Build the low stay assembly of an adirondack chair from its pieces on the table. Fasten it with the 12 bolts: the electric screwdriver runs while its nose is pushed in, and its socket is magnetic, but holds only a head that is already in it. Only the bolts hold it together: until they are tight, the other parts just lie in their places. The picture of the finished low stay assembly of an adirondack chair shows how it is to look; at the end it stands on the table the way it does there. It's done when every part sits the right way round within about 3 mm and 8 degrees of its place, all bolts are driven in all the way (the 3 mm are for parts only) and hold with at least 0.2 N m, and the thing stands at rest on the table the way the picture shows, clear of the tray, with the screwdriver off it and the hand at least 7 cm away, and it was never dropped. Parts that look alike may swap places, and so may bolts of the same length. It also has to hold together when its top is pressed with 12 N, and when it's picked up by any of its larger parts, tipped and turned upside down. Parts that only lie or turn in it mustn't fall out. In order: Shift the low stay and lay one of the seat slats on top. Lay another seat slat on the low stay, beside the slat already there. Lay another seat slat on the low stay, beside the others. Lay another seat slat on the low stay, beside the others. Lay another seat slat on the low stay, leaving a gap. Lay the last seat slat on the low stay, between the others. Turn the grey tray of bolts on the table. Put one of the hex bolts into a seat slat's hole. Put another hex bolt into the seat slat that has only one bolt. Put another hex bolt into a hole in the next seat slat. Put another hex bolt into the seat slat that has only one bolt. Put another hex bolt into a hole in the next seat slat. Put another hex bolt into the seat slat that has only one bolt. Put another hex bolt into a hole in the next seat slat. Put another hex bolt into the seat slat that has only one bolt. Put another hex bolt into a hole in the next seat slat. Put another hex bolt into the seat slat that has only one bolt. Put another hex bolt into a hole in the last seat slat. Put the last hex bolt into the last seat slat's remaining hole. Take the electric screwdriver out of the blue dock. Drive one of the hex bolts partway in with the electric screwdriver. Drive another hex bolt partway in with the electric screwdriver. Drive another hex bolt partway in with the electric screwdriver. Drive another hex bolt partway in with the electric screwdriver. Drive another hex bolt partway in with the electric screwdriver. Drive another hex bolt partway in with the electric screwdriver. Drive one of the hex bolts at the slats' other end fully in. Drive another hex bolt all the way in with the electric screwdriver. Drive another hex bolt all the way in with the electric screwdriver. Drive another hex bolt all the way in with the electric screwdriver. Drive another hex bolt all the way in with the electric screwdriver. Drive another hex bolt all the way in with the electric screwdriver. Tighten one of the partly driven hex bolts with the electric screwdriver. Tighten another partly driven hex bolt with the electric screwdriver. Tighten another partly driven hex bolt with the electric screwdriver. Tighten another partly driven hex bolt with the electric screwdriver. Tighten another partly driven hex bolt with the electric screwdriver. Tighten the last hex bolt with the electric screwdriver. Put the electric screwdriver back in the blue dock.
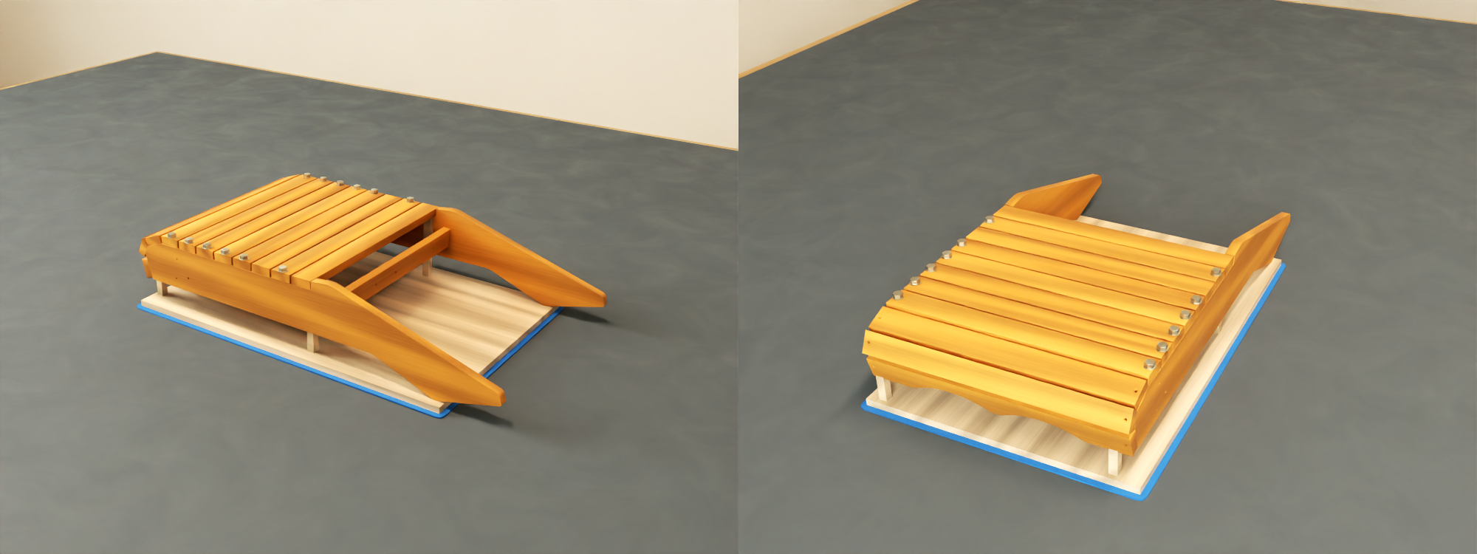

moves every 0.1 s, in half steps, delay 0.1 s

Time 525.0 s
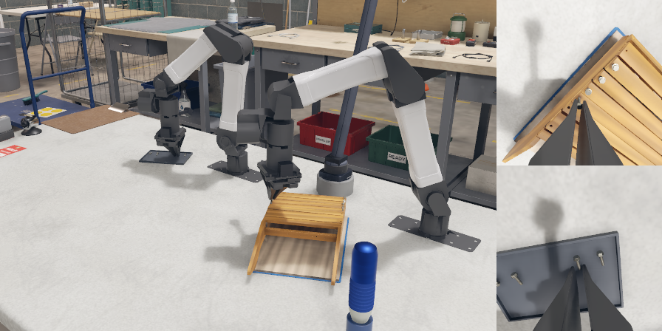C523 R440655645498600501598502479009 L511637525498600499596502527006

hold
hold
hold
hold
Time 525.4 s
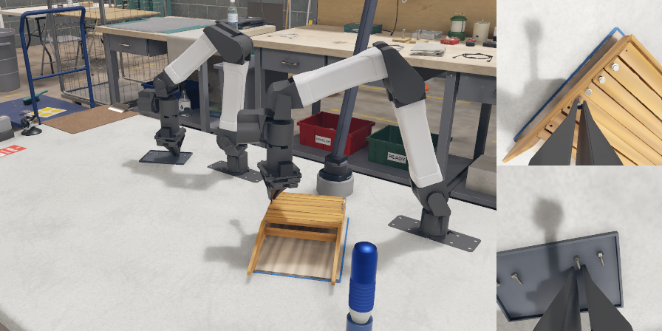C523 R440655645498600501598502479009 L511637525498600499596502527006

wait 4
L498514504
L498494504500500502500
L496472502501500510500
L496468502
L496470500
L497472494499504510500
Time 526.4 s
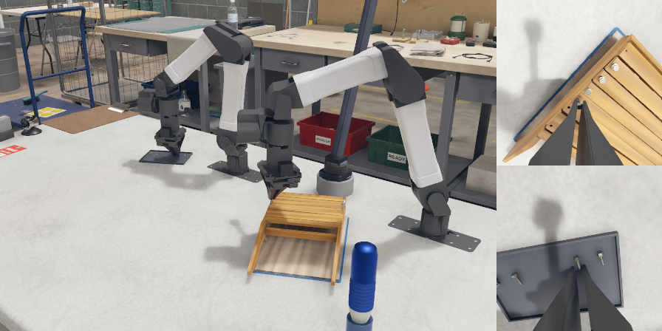C523 R440655645498600501598502479009 L510636525497600500596503527006

L501476488499508508500
L501480488499510506500
hold
L501482490
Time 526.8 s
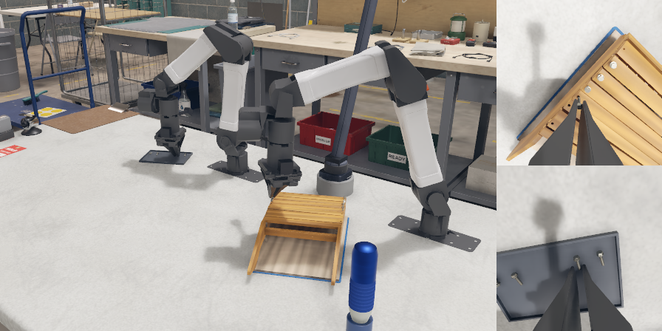C523 R440655645498600501598502479009 L511636525496600499597504525006

hold
hold
hold
hold
hold
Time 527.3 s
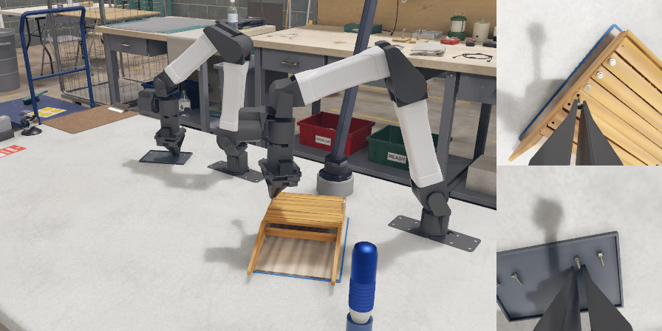C523 R440655645498600501598502479009 L511636524496600499597504523006

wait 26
L496488496500496504500
L496496500500490502500
L496506500500488498500
L496518500499488494500
L498524500499490492500
L500526500
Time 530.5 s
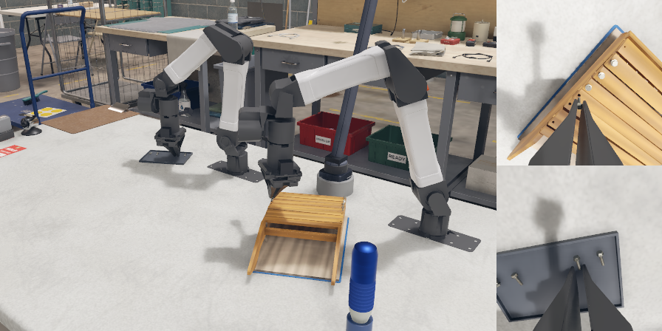C523 R440655645498600501598502479009 L511636525496600499596504526006

L500526500
hold
hold
L500518498499498494500
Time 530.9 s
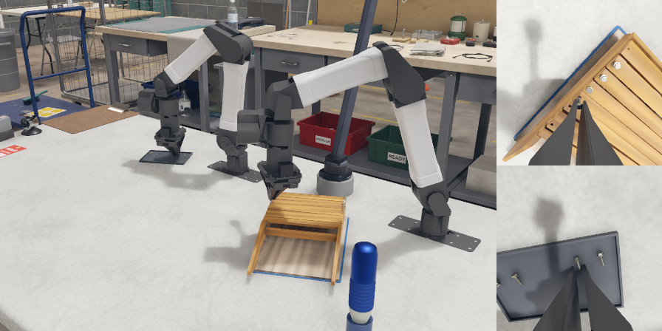C523 R440655645498600501598502479009 L510637525498600499596502528006

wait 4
L500514500500498496500
L498492500500498502500
L496470500499500510500
L496466500
L496468500
L497470494499504510500
L501476488499508508500
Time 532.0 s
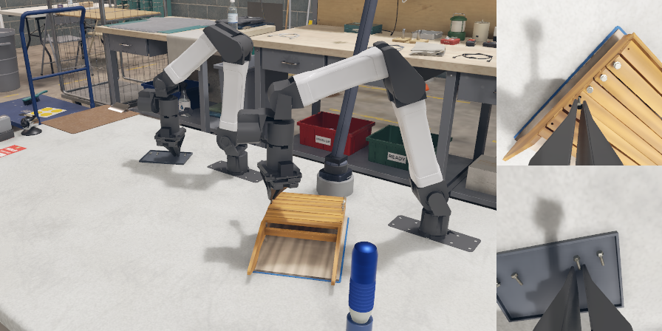C523 R440655645498600501598502479009 L510636525497600499596503528006

L501480488499510506500
L501482490
hold
hold
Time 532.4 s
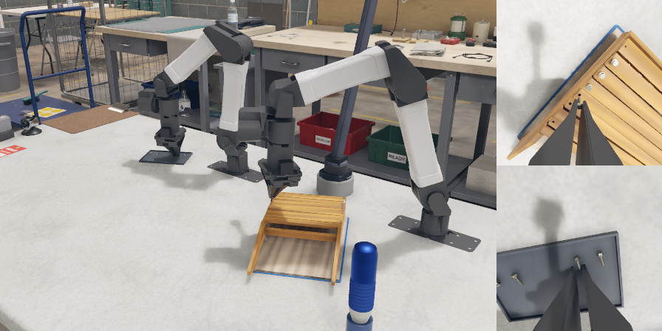C523 R440655645498600501598502479009 L511635524496600499597504525006

hold
hold
hold
hold
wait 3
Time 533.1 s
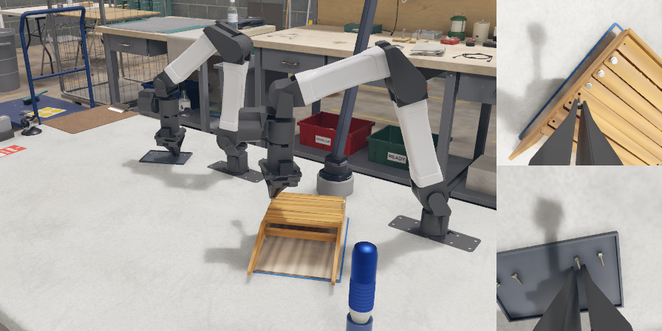C523 R440655645498600501598502479009 L511635524496600499597504524006

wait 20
L497486494500498504500
L495492494500492502500
L496494500
L495494509
L495494513
L497496512
L499504508500498498500
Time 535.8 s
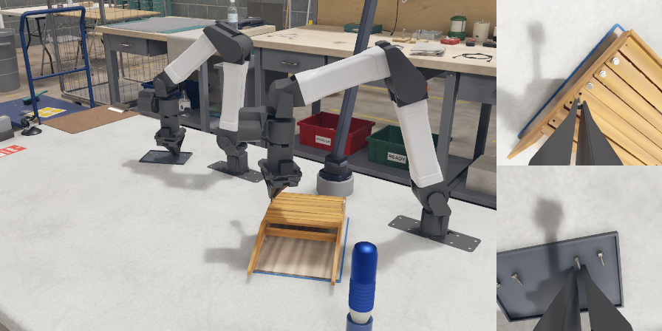C523 R440655645498600501598502479009 L511635524496600499596504526006

L501516508499500494500
L501522506499500492500
L500526504
L500526504
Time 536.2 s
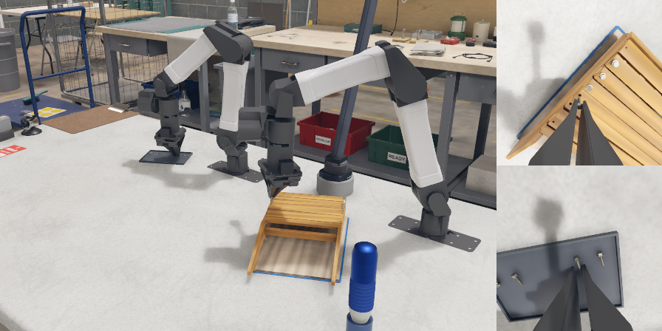C523 R440655645498600501598502479009 L510636525497600499596503526006

L500520504499500494500
hold
hold
hold
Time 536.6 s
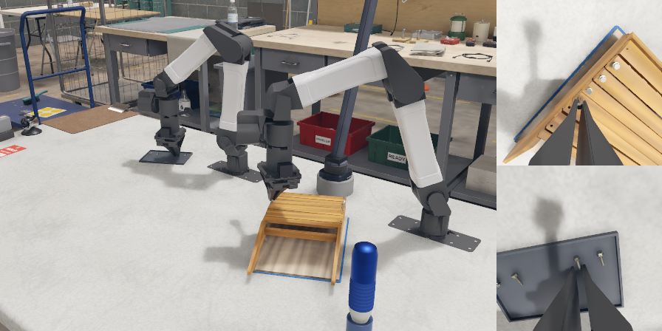C523 R440655645498600501598502479009 L511637525498600499596502526006

hold
hold
hold
hold
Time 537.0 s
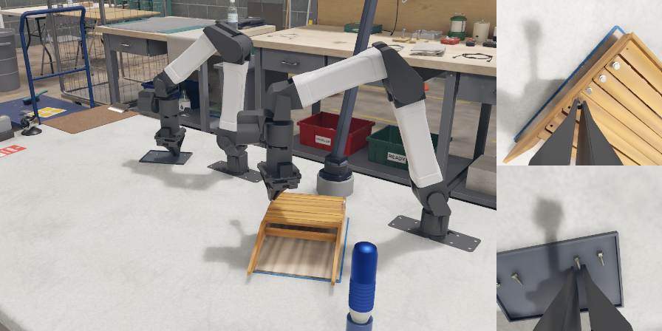C523 R440655645498600501598502479009 L511637525498600499596502526006

hold
L500510504
L498490502500500502500
L498468502499500510500
L496462502
L496464500
L497468494499504510500
L499474486499506508500
L501478486499508506500
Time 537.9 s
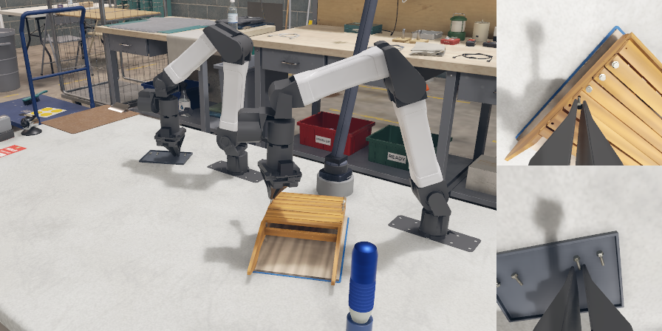C523 R440655645498600501598502479009 L510636525496600499596504526006

L501480488
hold
hold
hold
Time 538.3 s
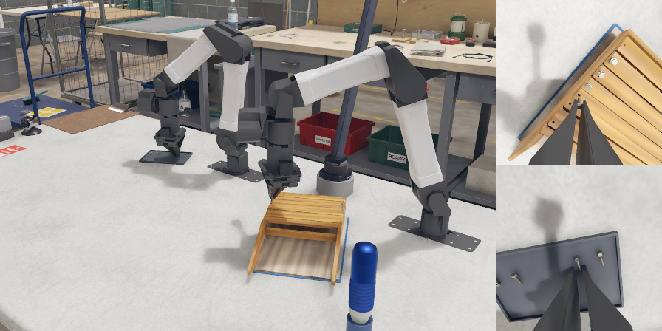C523 R440655645498600501598502479009 L511636524496600499597504524006

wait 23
L497484492500498504500
L495492492500492502500
L496496498
L495496507
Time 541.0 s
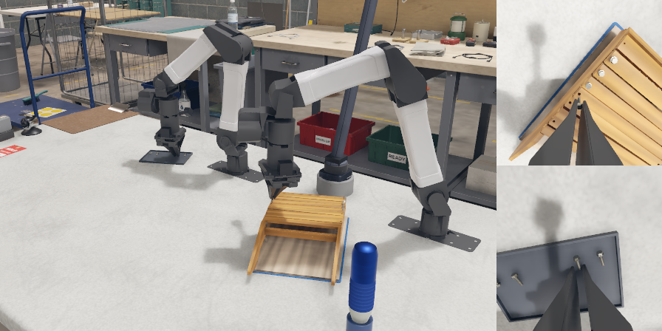C523 R440655645498600501598502479009 L511636524496600499597504524006

L495496511
hold
L497504508500496498500
L499516508499498494500
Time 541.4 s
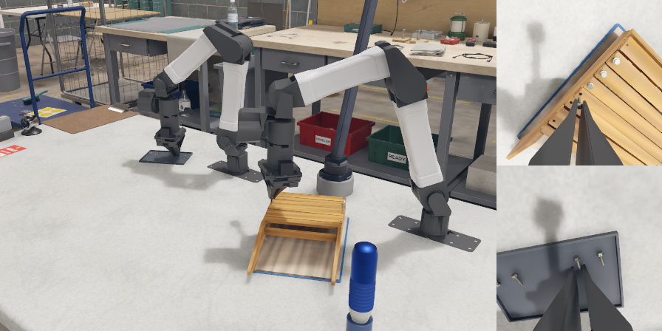C523 R440655645498600501598502479009 L510636524496600499596504526006

L501522508
L503526506499500492500
hold
L500522504
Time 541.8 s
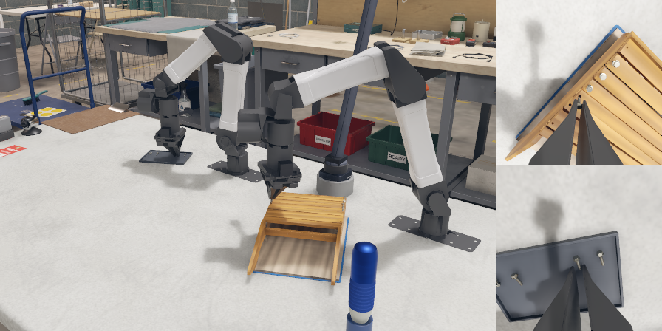C523 R440655645498600501598502479009 L511637525497600499596503526006

L500518504499500494500
hold
hold
hold
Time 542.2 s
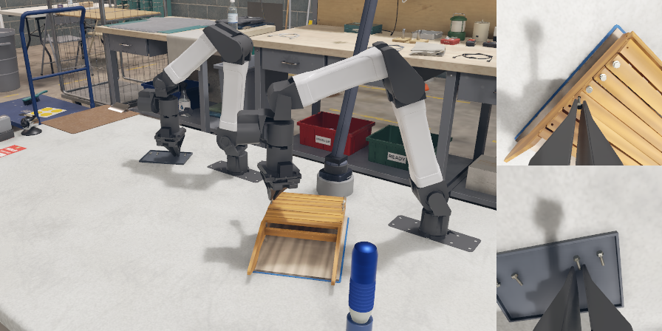C523 R440655645498600501598502479009 L511637525498600499596502526006

hold
hold
L500514504
L500492502500500502500
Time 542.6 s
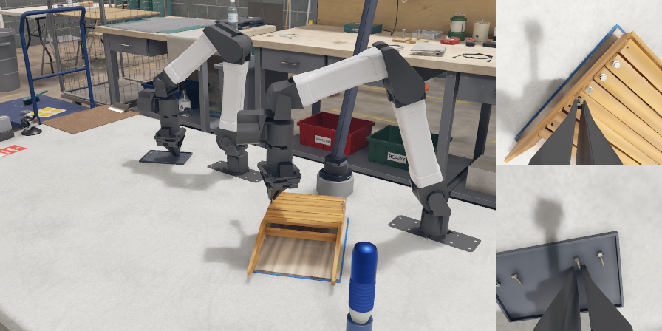C523 R440655645498600501598502479009 L511637525498600499596502526006

L498470500501500510500
L498466500
L498468500
L499472494499504508500
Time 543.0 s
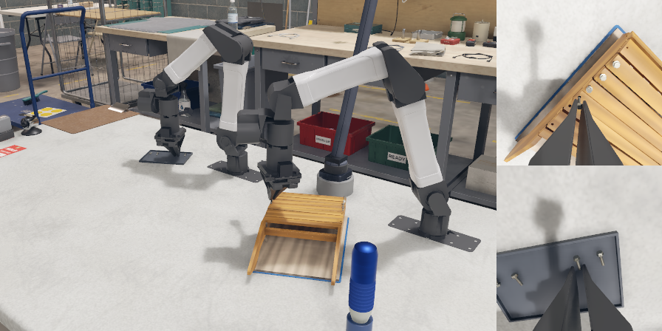C523 R440655645498600501598502479009 L510636525497600500596503526006

L501478488499506506500
L503482488499508506500
hold
hold
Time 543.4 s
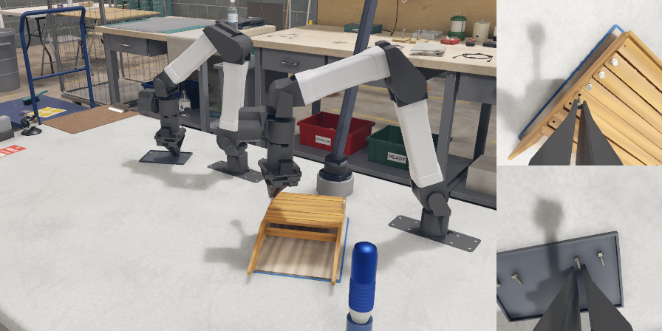C523 R440655645498600501598502479009 L511635524496600499597504525006

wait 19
L499486494500498504500
L497490492500494502500
L495494494500492502500
L496496502
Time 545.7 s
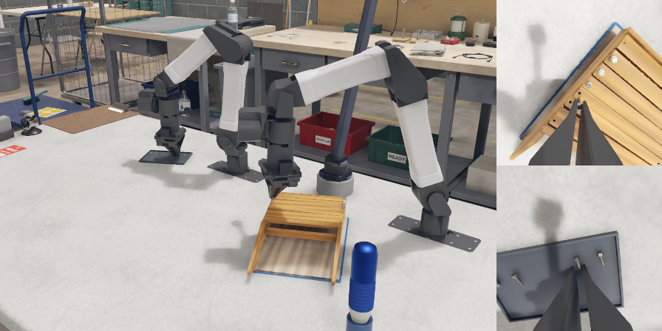C523 R440655645498600501598502479009 L511635524496600499597504523006

L497496510500494502500
hold
L497500508500498500500
L499512506500498496500
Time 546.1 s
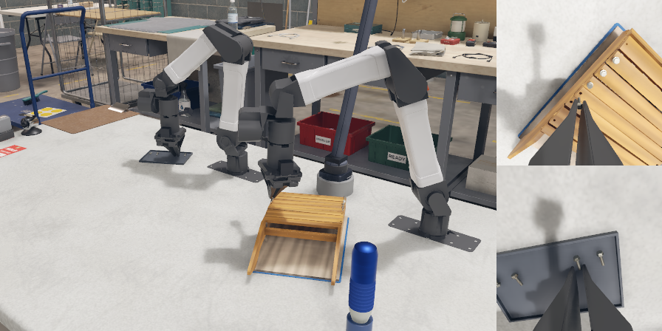C523 R440655645498600501598502479009 L511635524496600499597504525006

L499522506499500492500
L501528506
L501530506499500490500
hold
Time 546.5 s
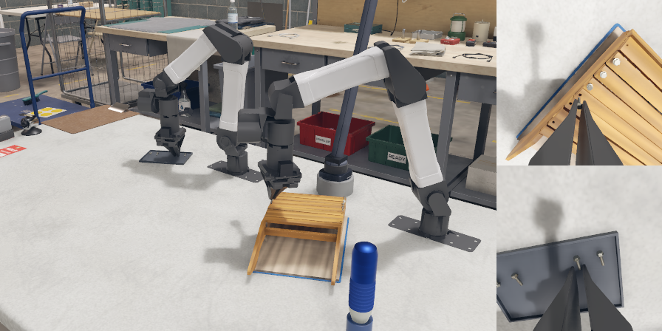C523 R440655645498600501598502479009 L511637524498600499597503526006

hold
hold
hold
hold
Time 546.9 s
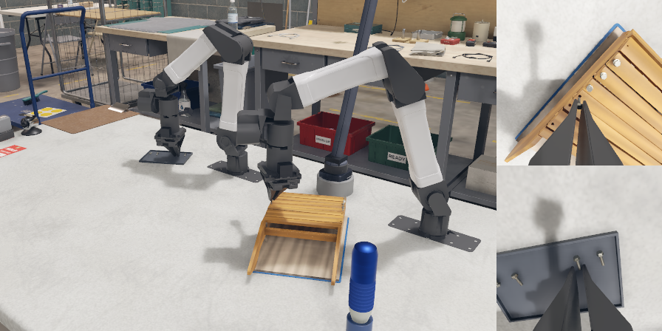C523 R440655645498600501598502479009 L511637524498600499597502525006

hold
hold
hold
L498504504500500500500
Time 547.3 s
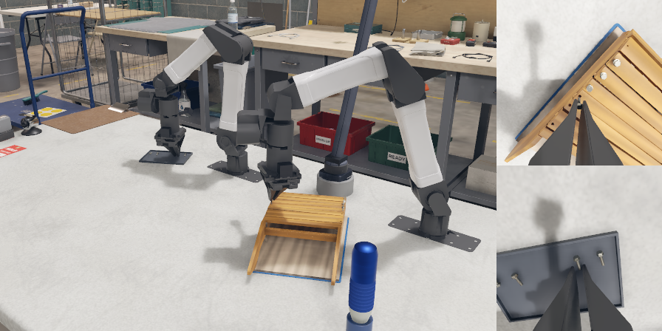C523 R440655645498600501598502479009 L511637524498600500597502526006

L498478500501500508500
L496468500499500510500
hold
L498472498
L499474492499504508500
hold
L499482492
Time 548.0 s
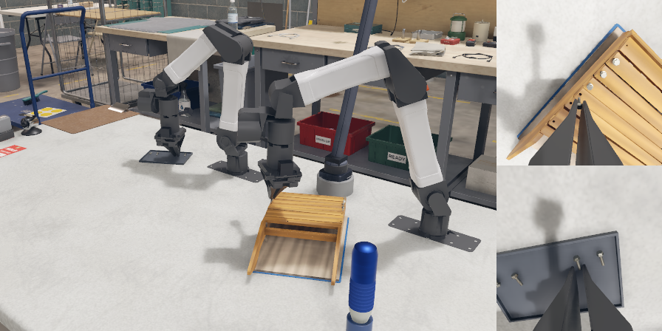C523 R440655645498600501598502479009 L510635524496600499597504526006

L499482494
hold
hold
hold
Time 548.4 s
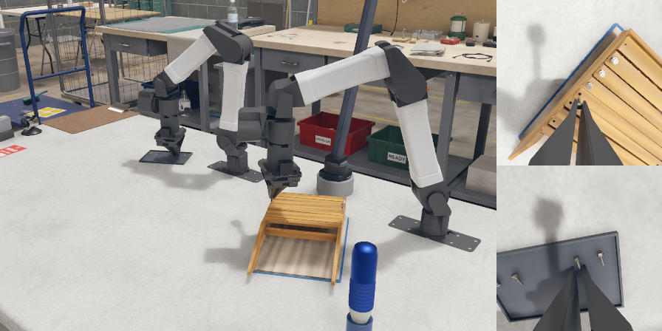C523 R440655645498600501598502479009 L511635524496600499597504524006

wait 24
L497488494500498504500
L495494494500494502500
L496496502
L495496509500496502500
L497496510
L497500510500498500500
L497510506500498498500
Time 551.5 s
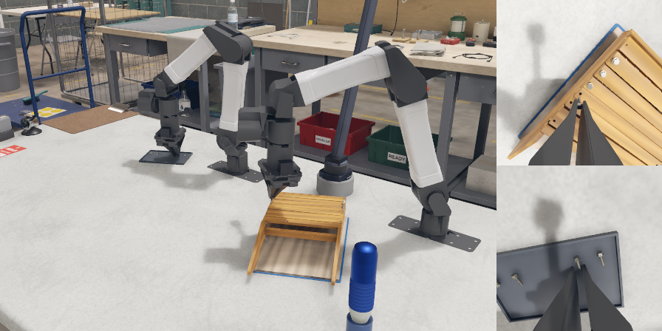C523 R440655645498600501598502479009 L510635524496600500597504525006

L499520506499498494500
L499524506499500492500
L499528506
L499526506499500492500
hold
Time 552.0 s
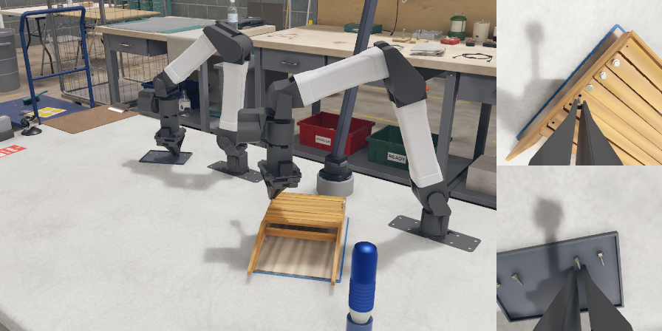C523 R440655645498600501598502479009 L511637525498600499597502526006

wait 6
L498506504500500498500
L498482502501500506500
L496466500499500510500
hold
L498468498
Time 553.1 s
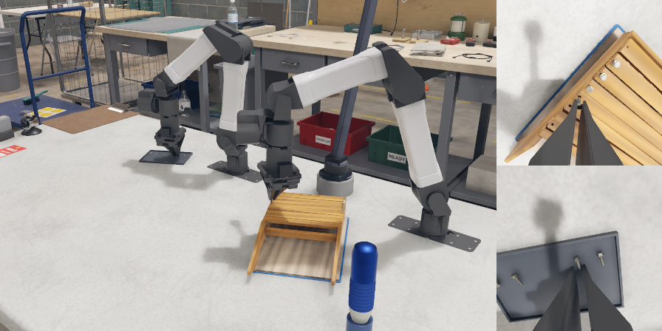C523 R440655645498600501598502479009 L511637524498600500597502526006

L499472492499504508500
L501476488499506508500
hold
hold
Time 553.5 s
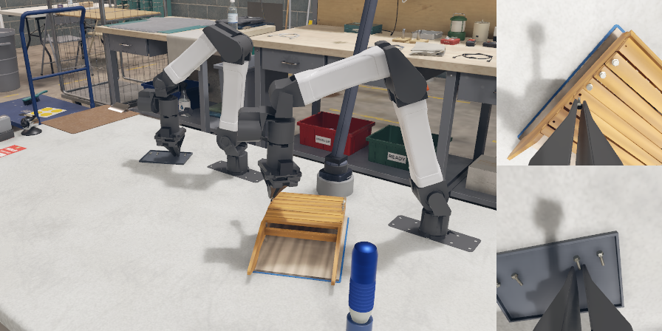C523 R440655645498600501598502479009 L510635524496600499597504525006

hold
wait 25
L496488502500498504500
L495492513500492502500
L496494517
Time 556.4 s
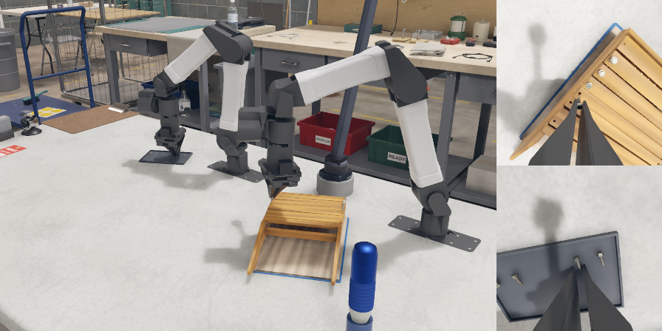C523 R440655645498600501598502479009 L511635524496600499597504523006

L495496515
L497506512500496498500
L499518508499498494500
L500524504499498492500
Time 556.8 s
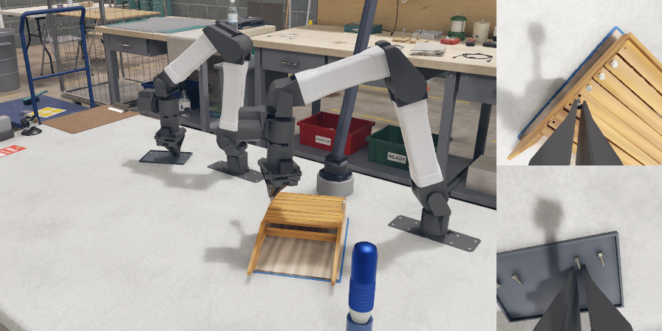C523 R440655645498600501598502479009 L510635525496600500597504526006

L500530504499498490500
hold
L500522504
hold
